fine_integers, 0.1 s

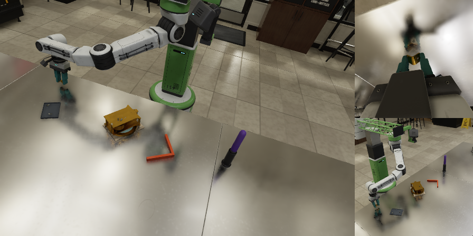R 552 -529 35, 11 0 -99, 6 100 1, 32. Base. Camera 1420 271 846, -73 -9 -68, -28 95 17
55187,-52949,3477,929,30303,45,3243,0,0,0

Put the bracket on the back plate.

54921,-52926,3780,984,27843,-32,30,-1,0,1
